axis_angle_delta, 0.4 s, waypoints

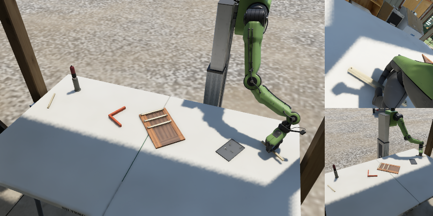R 327 -535 16, 0 -1 -100, -64 -76 1, 1, tips 18 34 106, 19 56 108, 6 44 65, -10 42 57. Base. Camera 144 -1691 1197, -29 70 -65, 93 37 -1

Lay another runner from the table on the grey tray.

position: 0.0 0.1 0.5; rotation: -0.63 0.75 -0.18 0.3; gripper: 0.0; thumb: 0.1 0.3 -0.2; index: 0.1 -0.4 -0.2; middle: 0.0 0.0 0.0; ring: 0.0 0.0 0.0
base: 0.0 0.0 0.0
